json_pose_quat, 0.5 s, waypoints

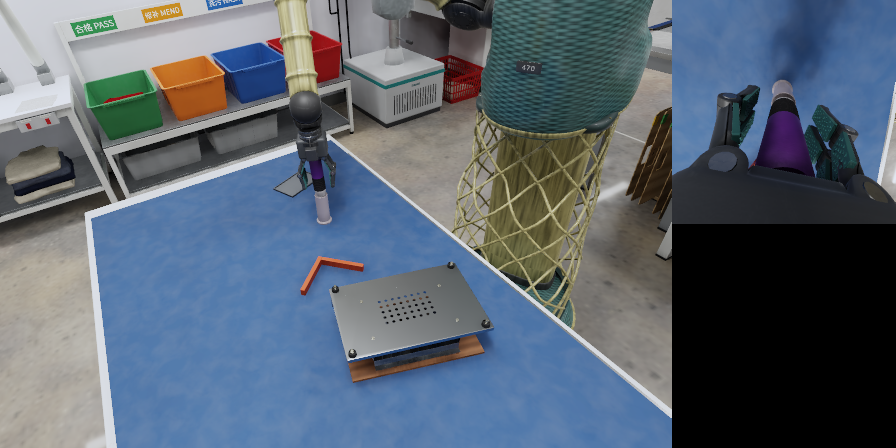R 538 -442 150, -3 1 -100, -59 81 3, 70. Base. Camera 1325 318 831, -59 -53 -61, -61 78 -9
{"arm": {"position": [0.538, -0.442, 0.150], "rotation": [0.015, 0.310, -0.950, -0.010], "gripper": 0.070}, "base": [0.000, 0.000, 0.000]}

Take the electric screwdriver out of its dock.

{"arm": {"rotation": [0.016, 0.310, -0.950, -0.012], "gripper": 0.000}}
